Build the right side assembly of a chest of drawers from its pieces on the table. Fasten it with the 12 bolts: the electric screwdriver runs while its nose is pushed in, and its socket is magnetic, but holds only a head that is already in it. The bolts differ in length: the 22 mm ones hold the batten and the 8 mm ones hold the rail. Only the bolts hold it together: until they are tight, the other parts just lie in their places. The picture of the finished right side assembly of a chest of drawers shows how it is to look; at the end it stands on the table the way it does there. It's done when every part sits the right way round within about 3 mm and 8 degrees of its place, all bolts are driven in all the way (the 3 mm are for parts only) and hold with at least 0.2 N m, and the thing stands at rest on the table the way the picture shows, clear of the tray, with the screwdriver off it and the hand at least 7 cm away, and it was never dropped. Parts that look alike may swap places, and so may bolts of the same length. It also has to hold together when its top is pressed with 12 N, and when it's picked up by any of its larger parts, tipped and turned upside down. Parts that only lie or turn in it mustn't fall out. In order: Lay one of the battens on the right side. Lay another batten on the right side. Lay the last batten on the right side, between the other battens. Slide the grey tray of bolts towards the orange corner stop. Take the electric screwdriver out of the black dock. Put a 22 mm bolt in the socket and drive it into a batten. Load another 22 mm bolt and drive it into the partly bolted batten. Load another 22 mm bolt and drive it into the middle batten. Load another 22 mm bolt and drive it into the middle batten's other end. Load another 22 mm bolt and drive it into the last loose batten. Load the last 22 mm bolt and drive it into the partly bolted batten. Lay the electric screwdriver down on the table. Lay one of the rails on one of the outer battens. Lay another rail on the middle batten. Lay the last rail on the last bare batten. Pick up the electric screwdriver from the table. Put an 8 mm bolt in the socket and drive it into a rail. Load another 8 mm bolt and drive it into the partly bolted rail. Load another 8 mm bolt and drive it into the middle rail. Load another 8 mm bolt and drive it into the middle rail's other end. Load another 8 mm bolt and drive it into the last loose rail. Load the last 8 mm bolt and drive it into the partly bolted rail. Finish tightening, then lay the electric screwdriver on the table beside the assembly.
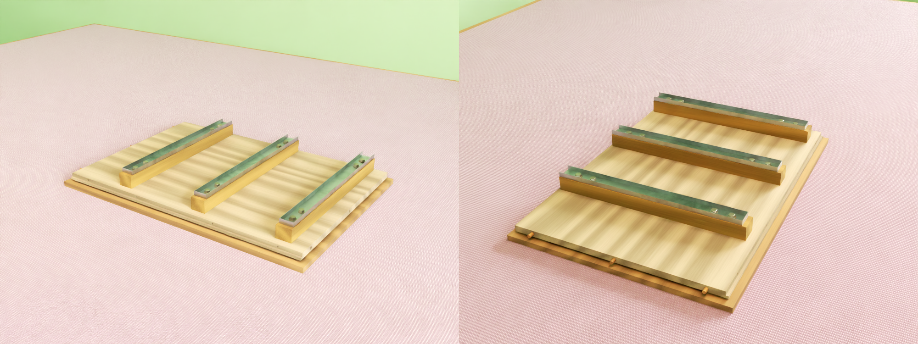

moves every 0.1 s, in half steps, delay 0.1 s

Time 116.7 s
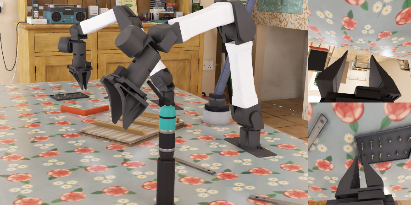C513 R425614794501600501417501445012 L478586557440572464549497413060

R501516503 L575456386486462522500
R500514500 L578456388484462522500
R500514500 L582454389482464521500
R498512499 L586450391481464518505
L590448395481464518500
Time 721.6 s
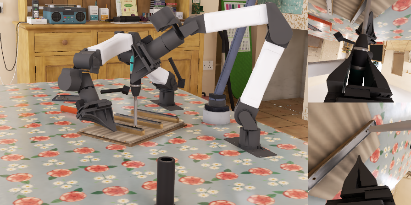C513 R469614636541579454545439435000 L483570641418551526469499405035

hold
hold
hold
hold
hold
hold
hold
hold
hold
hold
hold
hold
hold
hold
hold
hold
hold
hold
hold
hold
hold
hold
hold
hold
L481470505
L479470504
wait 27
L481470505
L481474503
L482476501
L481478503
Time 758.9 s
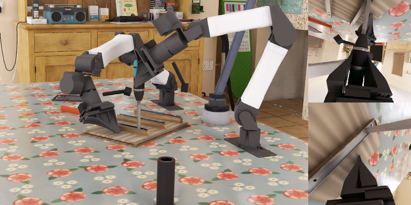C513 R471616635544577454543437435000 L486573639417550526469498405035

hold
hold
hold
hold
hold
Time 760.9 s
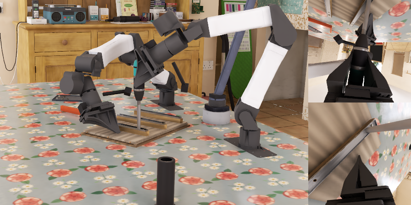C513 R471616635544577454542437435000 L486573639417550526469498405035

hold
hold
hold
hold
hold
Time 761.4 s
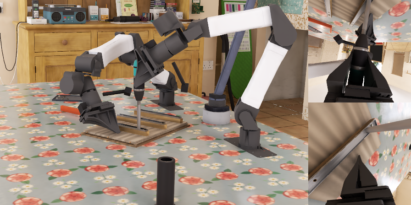C513 R471616635544577454542437435000 L486573639417550526469498405035

hold
hold
hold
hold
hold
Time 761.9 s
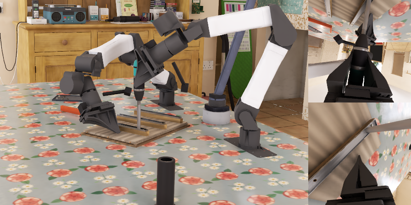C513 R471616635544577454542437435000 L486573639417550526469498405035

hold
hold
hold
hold
hold
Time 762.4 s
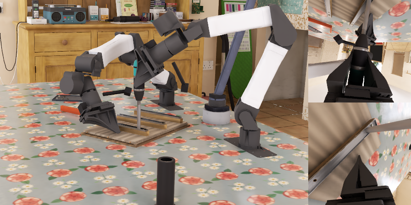C513 R471616635544577454542437435000 L486573639417550526469498405035

hold
hold
hold
L460424507507498535500
L460426507507496535500
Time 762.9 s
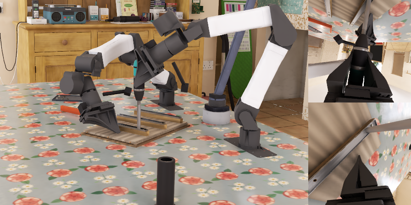C513 R471616635544577454542437435000 L486573639417550526469498405035

L461428505507494535500
L460428502507492535500
L460428502507490534500
L460428502507490534500
L458426502507490534500
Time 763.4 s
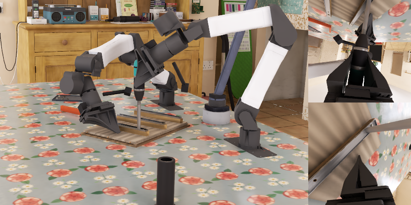C513 R471616635544577454542437435000 L486573639417550525470498404035

L458426502507490535500
L458426502507488535500
L459426500507488535500
L459426500507488535500
L459426500507488535500
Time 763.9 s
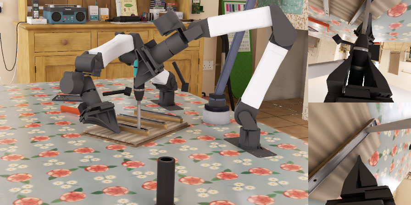C513 R471616635544577454542437435000 L486573639416550521474498403035

L459426500
hold
hold
L459426500505494535500
hold
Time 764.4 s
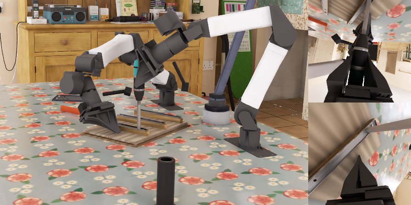C513 R471616635544577454542437435000 L486573639416550519478499403035

hold
hold
hold
hold
hold
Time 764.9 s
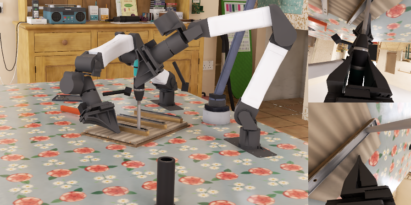C513 R471616635544577454542437435000 L486573639415550518478499402035

hold
hold
hold
hold
hold
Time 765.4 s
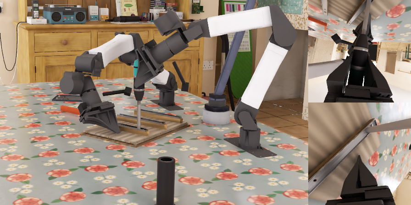C513 R471616635544577454542437435000 L486573639415550518478499402035

hold
hold
hold
hold
hold
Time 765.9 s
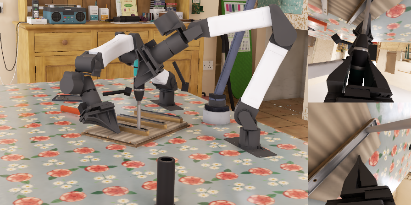C513 R471616635544577454542437435000 L486573639415550518478499402035

hold
hold
hold
hold
hold
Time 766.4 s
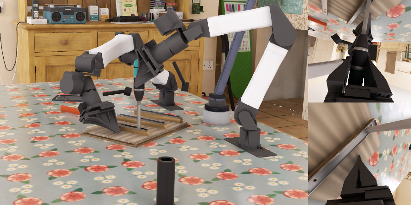C513 R471616635544577454542437435000 L486573639415550518478499402035

hold
hold
hold
hold
hold
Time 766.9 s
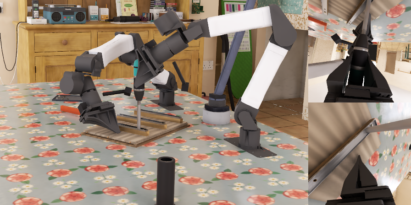C513 R471616635544577454542437435000 L486573639415550518478499402035

hold
hold
hold
hold
hold
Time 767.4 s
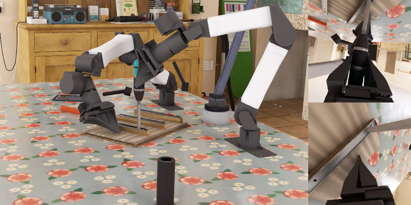C513 R471616635544577454542437435000 L486573639415550518478499402035

hold
hold
hold
hold
hold
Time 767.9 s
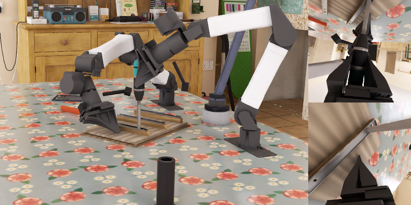C513 R471616635544577454542437435000 L486573639415550518478499402035

hold
hold
hold
hold
hold
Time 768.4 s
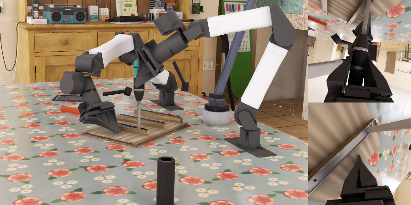C513 R471616635544577454542437435000 L486573639415550518479499402035

hold
hold
hold
hold
L458424502504494536500
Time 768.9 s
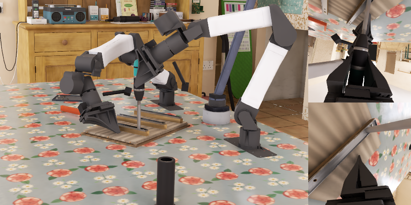C513 R471616635544577454543437435000 L486573639415550518479499402035

L456418501505490539500
L454416500505486539500
L453416498507482540500
L453416498507480540500
L452416495507480540500
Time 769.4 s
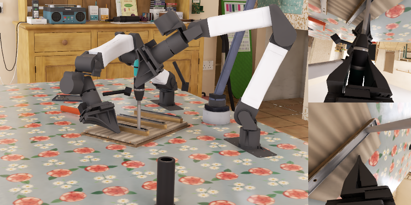C513 R471616635544577454543437435000 L486573639415550516481498402035

L452418495505478539500
L453418493505478539500
L453418493505478539500
L454416491505476539500
L453418489505476539500
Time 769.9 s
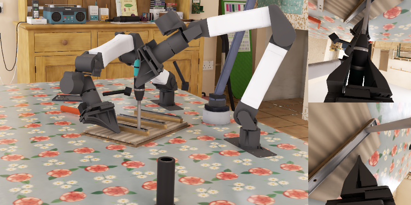C513 R471616635544577454542437435000 L486573639414550509489499401035

L453418489503476538500
L453418489503478538500
hold
hold
hold
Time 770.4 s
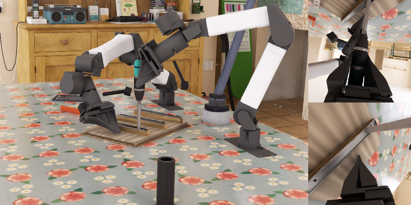C513 R471616635544577454543437435000 L486573639414550503497499400035

hold
hold
hold
hold
hold
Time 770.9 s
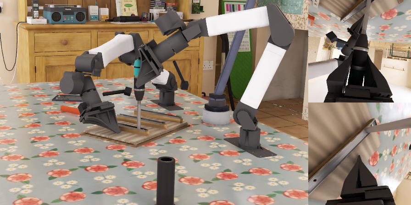C513 R471616635544577454543437435000 L486573639414550502498500400035

hold
hold
hold
hold
hold
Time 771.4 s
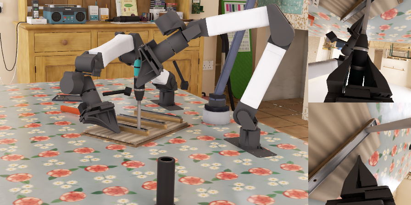C513 R471616635544577454543437435000 L486573639414550502498500400035

hold
hold
hold
hold
hold
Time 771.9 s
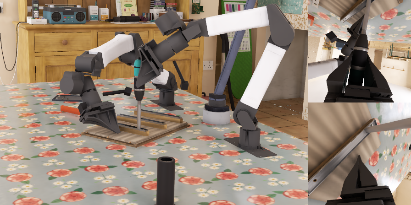C513 R471616635544577454543437435000 L486573639414550501498500400035

hold
hold
hold
hold
hold
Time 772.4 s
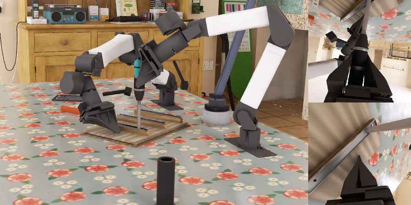C513 R471616635544577454543437435000 L486573639414550501498500400035

hold
hold
hold
hold
hold
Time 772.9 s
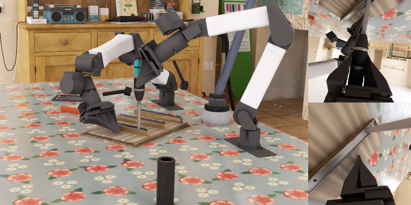C513 R471616635544577454543437435000 L486573639414550501498500400035

hold
hold
hold
hold
hold
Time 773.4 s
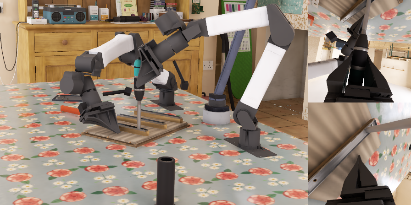C513 R471616635544577454543437435000 L486573639414550501498500400035

hold
hold
hold
hold
hold
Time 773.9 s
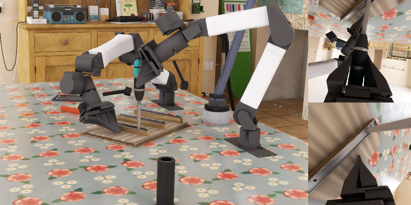C513 R471616635544577454543437435000 L486573639414550501498500400035

hold
hold
hold
hold
hold
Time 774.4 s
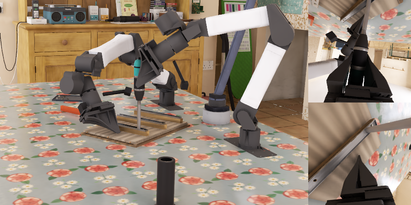C513 R471616635544577454543437435000 L486573639414550501499500400035

hold
hold
hold
hold
hold
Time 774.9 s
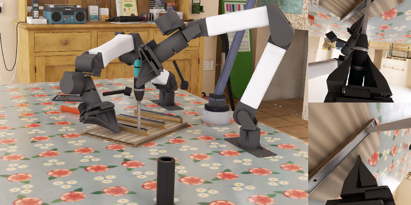C513 R471616635544577454543437435000 L486573639414550501499500400035

hold
hold
hold
hold
hold
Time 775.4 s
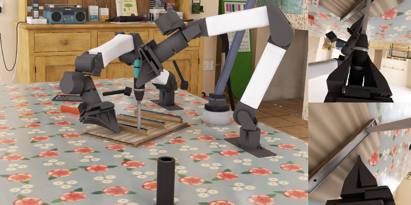C513 R471616635544577454543437435000 L486573639414550501499500400035

hold
hold
hold
hold
hold
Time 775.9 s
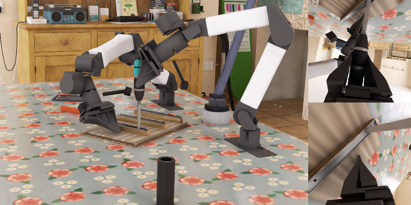C513 R471616635544577454543437435000 L486573639414550501499500400035

hold
hold
hold
hold
hold
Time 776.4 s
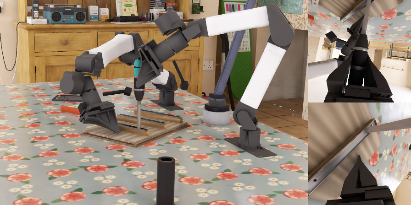C513 R471616635544577454543437435000 L486573639414550501499500400035

hold
hold
hold
hold
hold
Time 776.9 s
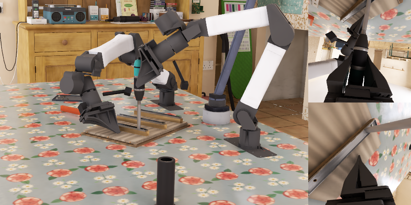C513 R471616635544577454543437435000 L486573639414550501499500400035

hold
hold
hold
hold
hold
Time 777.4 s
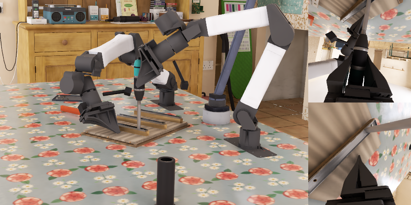C513 R471616635544577454543437435000 L486573639414550501499500400035

hold
hold
hold
hold
hold
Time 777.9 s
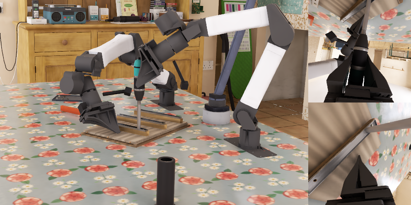C513 R471616635544577454543437435000 L486573639414550501499500400035

hold
hold
hold
hold
hold
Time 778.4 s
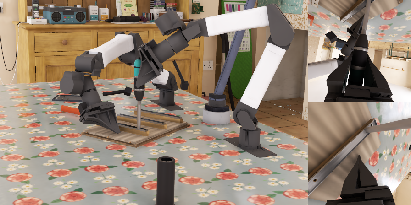C513 R471616635544577454543437435000 L486573639414550501499500400035

hold
hold
hold
hold
hold
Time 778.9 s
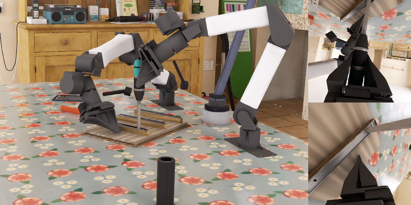C513 R471616635544577454543437435000 L486573639414550501499500400035

hold
hold
hold
hold
hold
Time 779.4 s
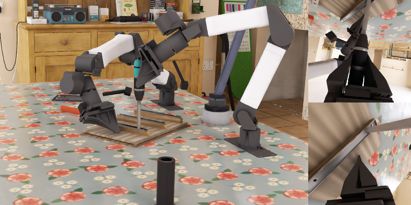C513 R471616635544577454543437435000 L486573639414550501499500400035

hold
hold
hold
hold
hold
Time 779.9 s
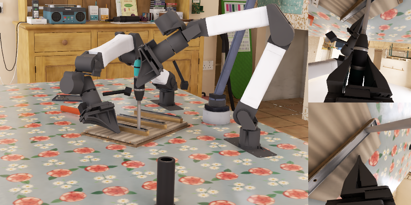C513 R471616635544578454543437435000 L486573639414550501499500400035

hold
hold
hold
L457424493500492537500
L463436491498494530500
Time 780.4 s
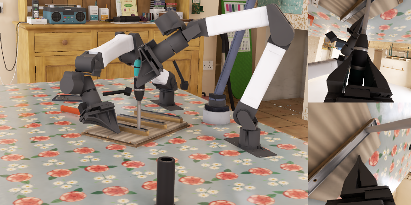C513 R471616635544578454543437435000 L486573639414550501499500400035

L465444490497494527500
hold
hold
hold
hold
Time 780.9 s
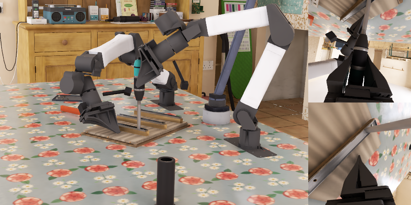C513 R471616635544578454543437435000 L486573639414551501499500400035

hold
hold
hold
hold
hold
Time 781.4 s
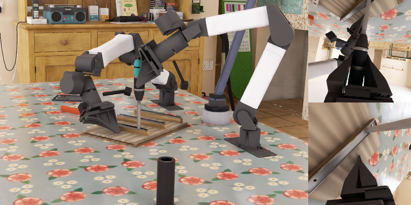C513 R471616635544578454543437435000 L486573639414551501499500400035

hold
L469448491496496524500
L475458492496496520500
L477464492495496517500
hold
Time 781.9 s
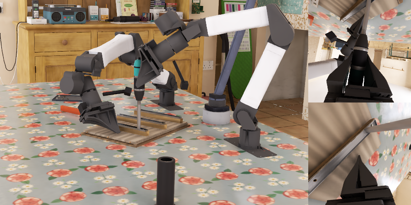C513 R471616635544578454543438435000 L486573639414551501499500400035

L478464491
hold
hold
hold
hold
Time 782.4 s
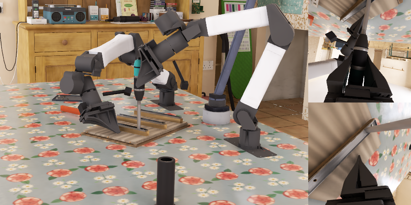C513 R471616635544578454543438435000 L486574639414551501499500400035

hold
hold
hold
hold
hold
